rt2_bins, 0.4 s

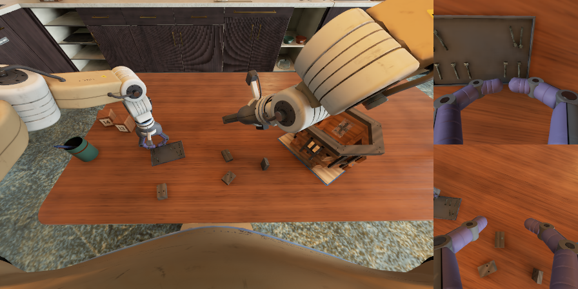R 422 -64 261, 65 27 -71, 39 -92 0, 48, tips 0 -33 146, 0 32 146. L 458 269 33, -2 6 -100, -36 93 7, 6, tips 0 12 130, 0 -11 130. Base. Head 0 55. Camera 96 1 573, 57 0 -82, 0 -100 0

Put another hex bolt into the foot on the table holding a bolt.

0 128 128 128 128 128 128 156 128 128 128 128 128 128 126 127 123 128 128 124 242 128 128 128 128 128 128 128 128 128 128 128
